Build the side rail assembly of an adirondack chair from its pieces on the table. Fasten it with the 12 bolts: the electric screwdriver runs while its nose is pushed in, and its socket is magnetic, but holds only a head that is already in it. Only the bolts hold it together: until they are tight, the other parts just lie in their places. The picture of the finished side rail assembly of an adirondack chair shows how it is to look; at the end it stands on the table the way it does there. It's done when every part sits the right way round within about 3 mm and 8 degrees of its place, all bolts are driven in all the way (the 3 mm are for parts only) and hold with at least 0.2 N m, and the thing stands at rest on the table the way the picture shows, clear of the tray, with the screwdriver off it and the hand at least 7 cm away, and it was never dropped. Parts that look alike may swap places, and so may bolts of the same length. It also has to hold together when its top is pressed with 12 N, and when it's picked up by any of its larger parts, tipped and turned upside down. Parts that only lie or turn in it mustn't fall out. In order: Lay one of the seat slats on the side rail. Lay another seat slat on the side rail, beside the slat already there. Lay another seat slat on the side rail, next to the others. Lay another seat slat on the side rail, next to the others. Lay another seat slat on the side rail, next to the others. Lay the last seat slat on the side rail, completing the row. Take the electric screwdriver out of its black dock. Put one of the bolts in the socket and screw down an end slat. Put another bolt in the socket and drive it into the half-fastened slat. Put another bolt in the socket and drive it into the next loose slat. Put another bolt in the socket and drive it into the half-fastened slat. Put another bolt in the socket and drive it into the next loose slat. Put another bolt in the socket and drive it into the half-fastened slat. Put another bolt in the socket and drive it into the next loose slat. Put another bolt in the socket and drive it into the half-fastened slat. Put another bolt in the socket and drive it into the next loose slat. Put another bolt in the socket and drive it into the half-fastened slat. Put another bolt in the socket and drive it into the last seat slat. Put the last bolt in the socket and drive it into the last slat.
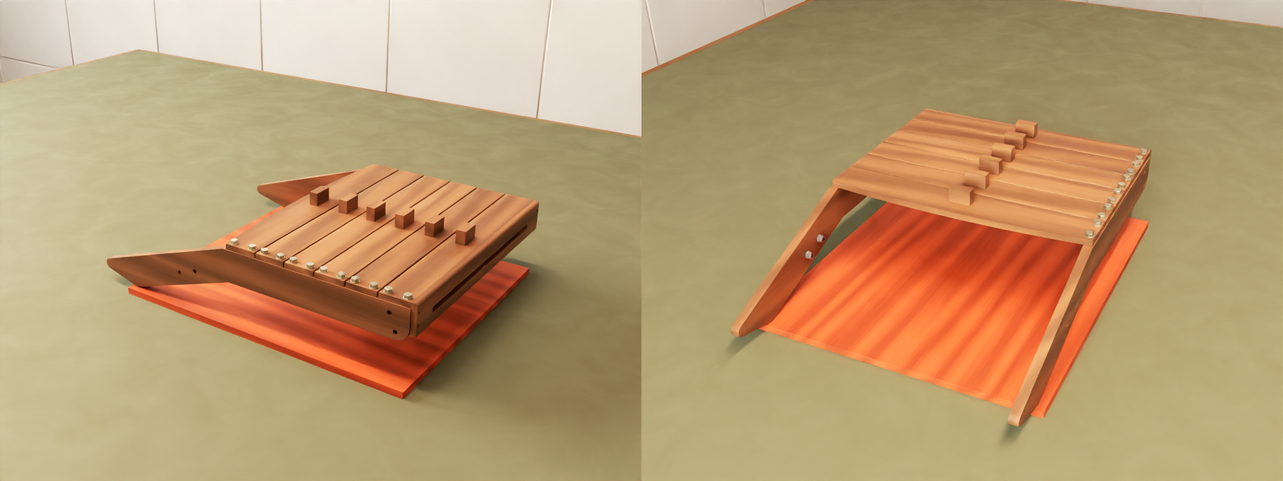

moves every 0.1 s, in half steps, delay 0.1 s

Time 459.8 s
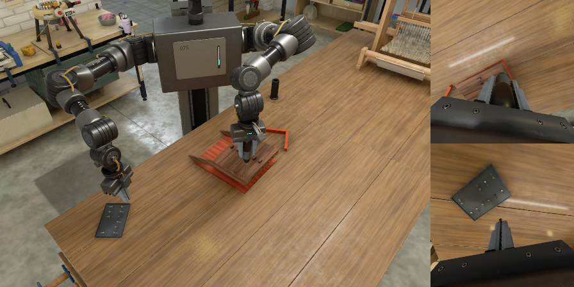C541 R416728439513599496532499595002e369641485 L522701463501600500401501483035e562610506

R592492540478410482500
R590492539474410481500 L500508500
R591492537471412482500
R590492539468414483500 L500510500
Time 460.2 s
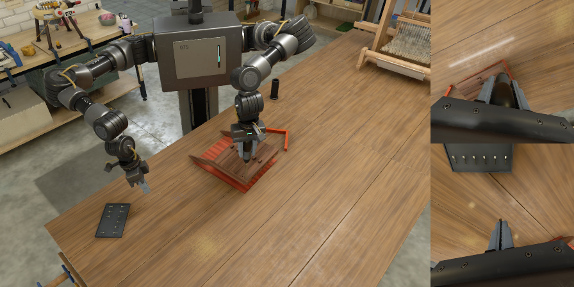C541 R433727446528596494474514595002e367640486 L522701463501600500401501483035e562610506

R592492540466414484500
R592492540463416485500
R592492540458418485500
R590490539457420484500 L500510500
